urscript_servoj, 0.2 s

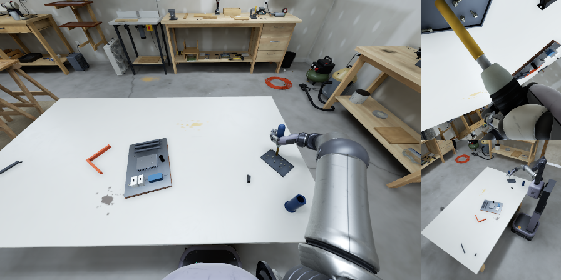R joints 100 28 -18 52 -92 79 -53, 630 -329 901, 95 28 -17, -32 86 -39, 0, tips 14 56 98, 17 60 104, 4 31 101, -10 46 102. Torso joints 763. Base. Head 0 50. Camera 129 -3 1432, 65 0 -76, 0 -100 0
servoj([1.7537, 0.4933, -0.3173, 0.8996, -1.6116, 1.3860, -0.9249])
rq_move(255)
set_thumb([0.014, 0.056, 0.098])
set_index([0.017, 0.060, 0.104])
set_middle([0.004, 0.031, 0.101])
set_ring([-0.010, 0.046, 0.102])
set_torso([0.763])
set_base([0.000, 0.000, 0.0000])
set_head([-0.0011, 0.8655])

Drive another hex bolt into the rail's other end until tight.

servoj([1.7557, 0.4428, -0.3992, 0.8676, -1.7325, 1.4563, -0.9558])
set_thumb([0.016, 0.069, 0.090])
set_index([0.017, 0.052, 0.103])
set_middle([0.004, 0.028, 0.100])
set_ring([-0.010, 0.044, 0.101])
set_base([0.000, 0.000, -0.0002])
